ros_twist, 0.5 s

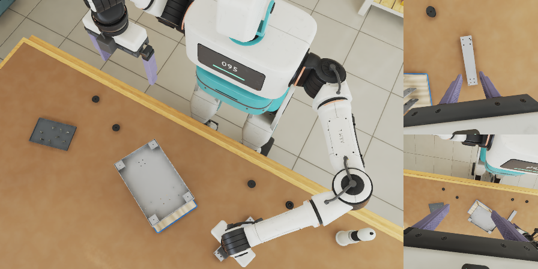R 314 -201 456, 0 0 -100, 0 100 0, 128. L 538 230 60, -1 0 -100, 30 95 0, 52. Base. Camera 624 176 1220, -30 -16 -94, -49 87 0

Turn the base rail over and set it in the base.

right_twist: {linear: {x: 0.000, y: 0.000, z: 0.000}, angular: {x: 0.00, y: 0.00, z: 0.00}}
right_gripper: {position: 0.128}
left_twist: {linear: {x: 0.002, y: 0.002, z: -0.020}, angular: {x: -0.01, y: -0.01, z: -0.01}}
left_gripper: {position: 0.052}
cmd_vel: {linear: {x: 0.000, y: 0.000}, angular: {z: 0.000}}
